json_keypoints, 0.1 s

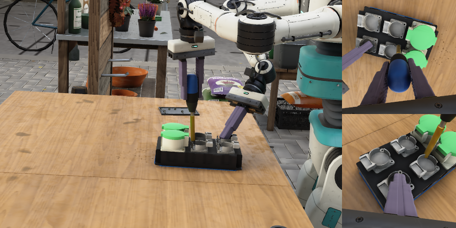R 349 118 827, 43 57 -70, 80 -60 0, 0. L 457 153 960, -6 -11 -99, 88 47 -10, 36. Base. Camera 337 1789 1363, 10 -96 -27, -99 -12 6
{"right": {"points": [298.0, 49.4, 911.6, 341.1, 123.6, 827.1, 357.1, 111.6, 827.1]}, "left": {"points": [464.2, 166.8, 1078.9, 481.8, 166.2, 957.0, 432.8, 140.2, 962.8]}, "base": [0.0, 0.0, 0.000]}

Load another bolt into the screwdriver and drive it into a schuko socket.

{"right": {"points": [296.9, 48.1, 896.1, 337.8, 119.9, 808.4, 353.7, 107.9, 808.3]}, "left": {"points": [467.9, 171.5, 1078.5, 479.0, 166.4, 956.9, 438.5, 144.8, 962.9]}, "base": [0.0, -0.1, 0.000]}
